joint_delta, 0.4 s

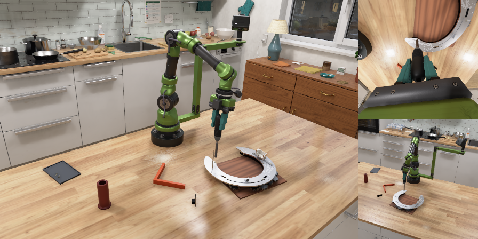R joints -32 2 -24 111 -30 79 69, 339 16 216, 3 -14 -99, 99 15 0, 30. Camera 1101 -796 747, -71 56 -42, 61 79 3

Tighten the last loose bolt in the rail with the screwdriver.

R503507499513511475508470
